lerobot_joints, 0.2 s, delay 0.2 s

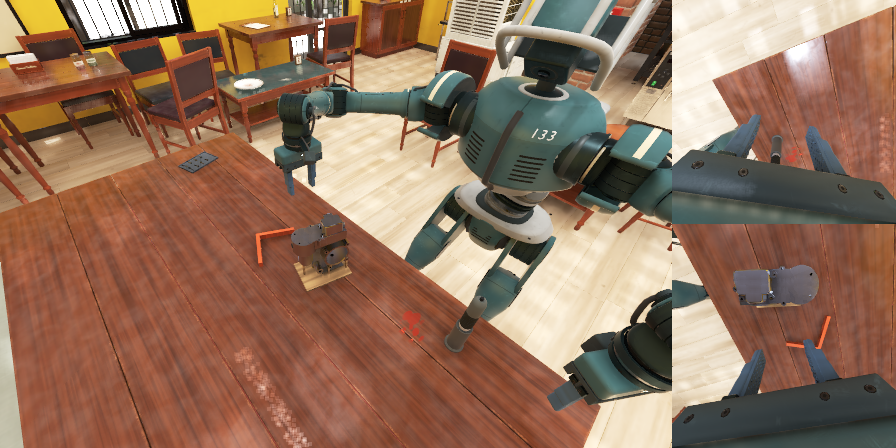R joints 79 59 -62 96 -94 108 -50, 469 -339 277, 0 0 -100, 100 -9 0, 54. L joints 96 61 -85 95 -86 99 91, 471 342 277, 0 0 -100, 84 -54 0, 64. Torso joints 400. Base. Camera 835 204 766, -48 -53 -70, -75 67 1
{"right_j1.pos": 79.0, "right_j2.pos": 59.2, "right_j3.pos": -62.4, "right_j4.pos": 95.9, "right_j5.pos": -93.9, "right_j6.pos": 108.4, "right_j7.pos": -50.1, "right_grip.pos": 49, "left_j1.pos": 95.9, "left_j2.pos": 61.3, "left_j3.pos": -85.2, "left_j4.pos": 95.1, "left_j5.pos": -86.3, "left_j6.pos": 99.4, "left_j7.pos": 91.1, "left_grip.pos": 58, "t1.pos": 399.6, "forward.pos": 0.0, "left.pos": 0.0, "turn_left.pos": 0.0}

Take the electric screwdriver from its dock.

{"right_j1.pos": 79.0, "right_j2.pos": 59.2, "right_j3.pos": -62.4, "right_j4.pos": 95.9, "right_j5.pos": -93.9, "right_j6.pos": 108.4, "right_j7.pos": -50.1, "right_grip.pos": 49, "left_j1.pos": 95.9, "left_j2.pos": 61.3, "left_j3.pos": -85.2, "left_j4.pos": 95.1, "left_j5.pos": -86.3, "left_j6.pos": 99.4, "left_j7.pos": 91.1, "left_grip.pos": 58, "t1.pos": 399.7, "forward.pos": 3.4, "left.pos": -68.8, "turn_left.pos": 0.0}
